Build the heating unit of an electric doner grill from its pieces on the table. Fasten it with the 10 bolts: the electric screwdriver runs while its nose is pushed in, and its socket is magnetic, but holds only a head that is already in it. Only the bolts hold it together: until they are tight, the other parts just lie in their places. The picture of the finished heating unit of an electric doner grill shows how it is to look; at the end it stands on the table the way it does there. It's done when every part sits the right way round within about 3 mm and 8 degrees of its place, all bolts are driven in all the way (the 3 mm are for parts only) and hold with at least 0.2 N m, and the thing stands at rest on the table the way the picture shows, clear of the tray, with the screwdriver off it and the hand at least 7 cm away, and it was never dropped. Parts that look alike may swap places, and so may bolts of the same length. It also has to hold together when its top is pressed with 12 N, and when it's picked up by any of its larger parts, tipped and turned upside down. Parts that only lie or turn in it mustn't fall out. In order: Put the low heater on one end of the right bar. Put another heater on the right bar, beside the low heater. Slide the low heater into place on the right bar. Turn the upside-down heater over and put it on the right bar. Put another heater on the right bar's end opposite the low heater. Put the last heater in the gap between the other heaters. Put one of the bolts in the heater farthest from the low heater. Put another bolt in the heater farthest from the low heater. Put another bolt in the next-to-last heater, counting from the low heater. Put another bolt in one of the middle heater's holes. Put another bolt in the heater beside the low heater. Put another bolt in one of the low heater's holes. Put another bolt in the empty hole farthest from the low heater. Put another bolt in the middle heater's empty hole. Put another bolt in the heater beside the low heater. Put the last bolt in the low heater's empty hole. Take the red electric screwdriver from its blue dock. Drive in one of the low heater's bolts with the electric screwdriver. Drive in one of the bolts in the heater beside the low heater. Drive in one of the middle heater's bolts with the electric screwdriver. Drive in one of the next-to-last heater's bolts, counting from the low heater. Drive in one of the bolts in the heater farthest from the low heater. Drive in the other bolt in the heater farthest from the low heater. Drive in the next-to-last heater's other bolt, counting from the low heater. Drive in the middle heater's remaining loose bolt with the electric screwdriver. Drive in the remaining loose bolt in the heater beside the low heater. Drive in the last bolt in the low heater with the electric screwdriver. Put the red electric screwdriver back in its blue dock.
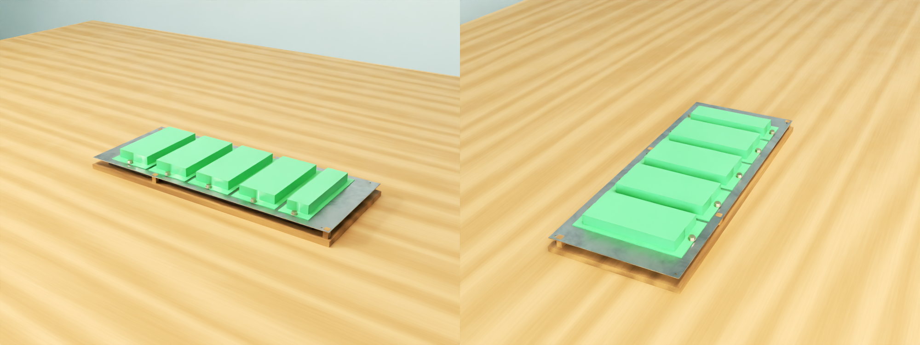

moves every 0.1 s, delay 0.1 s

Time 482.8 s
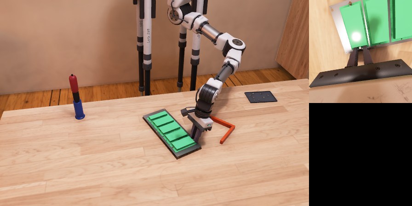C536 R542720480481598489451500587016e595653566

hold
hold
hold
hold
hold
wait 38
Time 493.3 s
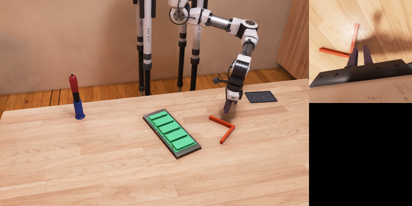C536 R587710522493600502522500598017e619642606

R547501536495509480500
R546502534494506477500
R544501532492503474500
R542502530491501472500e502482533
R542501529491500472500
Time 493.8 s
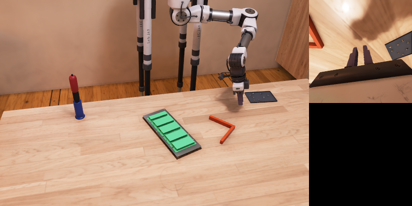C536 R610711539534594489531500595017e623633627

R541502530492500472500
R540500531491500472500
R540501531491500472500
R540500529491500472500
R535505525492500475500
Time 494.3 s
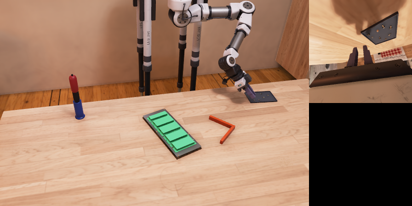C536 R631711554573564476531500595017e622631641

R527511521493500480500
R516516512496500487500
R506517505
R501513500
hold
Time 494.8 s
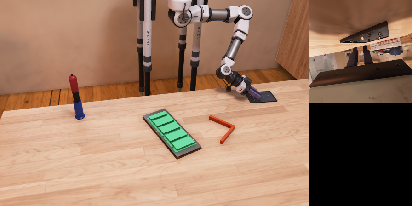C536 R638718560584547473531499595017e621638643

hold
hold
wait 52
R500502500500502500494
R501506499500506500500
R502508499499507499500
